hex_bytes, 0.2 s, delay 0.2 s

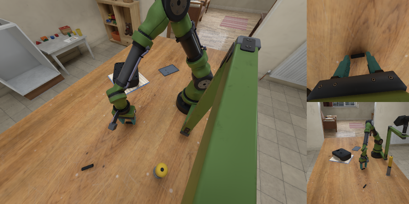R -132 502 237, 0 100 0, -100 0 9, 49. Camera 537, 0 81 59, 100 0 0

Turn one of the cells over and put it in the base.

80080080080080080066C
